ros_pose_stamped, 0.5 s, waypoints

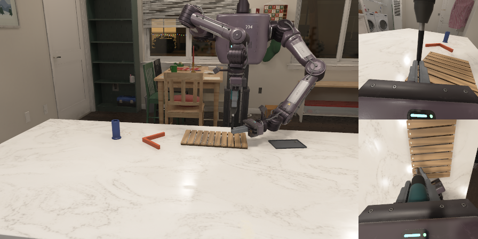R 528 -36 968, -1 0 -100, -100 0 1, 33. L 522 -28 834, 42 -90 -10, -91 -42 0, 2. Base. Camera 1772 -85 1273, -94 -15 -30, -16 99 0
right_pose: {position: {x: 0.5276, y: -0.0356, z: 0.9684}, orientation: {x: 0.708, y: -0.707, z: -0.001, w: 0.003}}
right_gripper: {position: 0.0331}
left_pose: {position: {x: 0.5222, y: -0.0276, z: 0.8344}, orientation: {x: 0.626, y: -0.400, z: 0.564, w: 0.360}}
left_gripper: {position: 0.0024}
base: {forward: 0.0000, left: 0.0000, turn_left: 0.000}

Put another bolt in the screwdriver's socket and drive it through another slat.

right_pose: {position: {x: 0.5268, y: -0.0346, z: 0.9718}, orientation: {x: 0.707, y: -0.707, z: 0.000, w: 0.002}}
right_gripper: {position: 0.0000}
left_pose: {position: {x: 0.5216, y: -0.0280, z: 0.8362}, orientation: {x: 0.627, y: -0.399, z: 0.563, w: 0.361}}
left_gripper: {position: 0.0051}
base: {forward: 0.0000, left: -0.0002, turn_left: 0.000}
